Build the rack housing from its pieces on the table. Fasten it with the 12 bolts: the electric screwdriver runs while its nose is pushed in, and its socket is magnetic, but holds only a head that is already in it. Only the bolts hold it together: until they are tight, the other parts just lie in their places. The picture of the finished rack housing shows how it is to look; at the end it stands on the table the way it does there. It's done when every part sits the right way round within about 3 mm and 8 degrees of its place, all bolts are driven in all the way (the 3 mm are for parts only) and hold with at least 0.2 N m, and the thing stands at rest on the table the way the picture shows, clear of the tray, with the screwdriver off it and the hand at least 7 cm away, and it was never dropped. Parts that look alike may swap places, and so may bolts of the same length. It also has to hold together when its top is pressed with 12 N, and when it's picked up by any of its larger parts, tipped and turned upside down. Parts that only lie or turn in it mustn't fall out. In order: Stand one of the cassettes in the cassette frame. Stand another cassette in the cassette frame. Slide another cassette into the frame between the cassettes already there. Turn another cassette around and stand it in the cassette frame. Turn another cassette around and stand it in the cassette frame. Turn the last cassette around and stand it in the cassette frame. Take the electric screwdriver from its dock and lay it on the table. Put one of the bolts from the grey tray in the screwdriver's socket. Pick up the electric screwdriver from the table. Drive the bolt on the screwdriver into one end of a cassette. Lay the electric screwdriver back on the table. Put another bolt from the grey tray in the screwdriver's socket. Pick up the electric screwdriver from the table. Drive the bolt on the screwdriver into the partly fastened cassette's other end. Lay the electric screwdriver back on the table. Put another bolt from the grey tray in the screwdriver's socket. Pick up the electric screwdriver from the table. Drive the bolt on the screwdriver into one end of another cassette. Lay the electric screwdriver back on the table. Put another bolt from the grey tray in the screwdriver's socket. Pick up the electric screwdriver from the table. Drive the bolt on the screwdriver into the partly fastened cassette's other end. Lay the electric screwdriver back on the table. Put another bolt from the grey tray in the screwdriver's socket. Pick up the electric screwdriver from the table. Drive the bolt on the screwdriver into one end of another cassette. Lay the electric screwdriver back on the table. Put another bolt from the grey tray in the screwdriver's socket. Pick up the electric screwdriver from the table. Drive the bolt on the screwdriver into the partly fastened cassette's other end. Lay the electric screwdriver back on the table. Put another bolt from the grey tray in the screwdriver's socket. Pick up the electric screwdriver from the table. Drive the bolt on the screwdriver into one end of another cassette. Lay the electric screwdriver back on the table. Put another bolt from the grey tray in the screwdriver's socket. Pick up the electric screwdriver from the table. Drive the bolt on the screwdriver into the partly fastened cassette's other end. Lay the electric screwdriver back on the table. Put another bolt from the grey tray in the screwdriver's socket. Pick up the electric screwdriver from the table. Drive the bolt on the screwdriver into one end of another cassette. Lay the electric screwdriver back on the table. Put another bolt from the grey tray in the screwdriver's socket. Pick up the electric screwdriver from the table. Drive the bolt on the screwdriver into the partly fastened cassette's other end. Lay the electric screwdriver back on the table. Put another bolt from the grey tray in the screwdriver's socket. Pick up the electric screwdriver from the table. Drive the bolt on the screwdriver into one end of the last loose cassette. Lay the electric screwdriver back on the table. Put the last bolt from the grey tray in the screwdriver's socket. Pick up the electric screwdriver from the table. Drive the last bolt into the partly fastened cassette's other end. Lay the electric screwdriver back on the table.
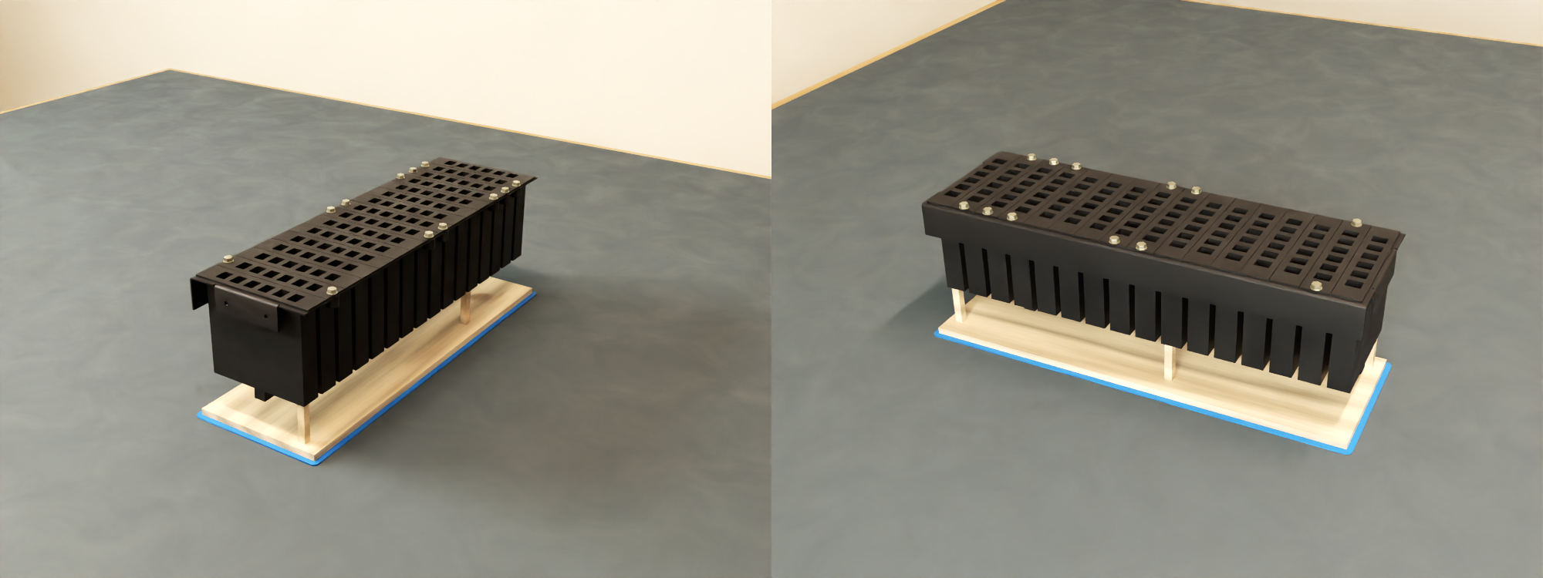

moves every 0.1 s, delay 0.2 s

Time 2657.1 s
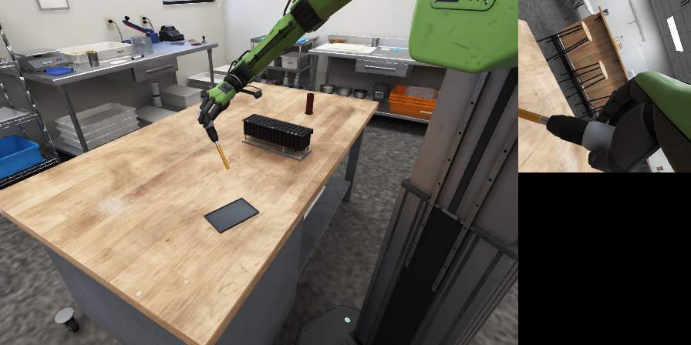C533 R457591467441579485479466408026t515524624i524567625m506564625r489543556e535513471

R498516501e495522501
R498508501e495513501
hold
hold
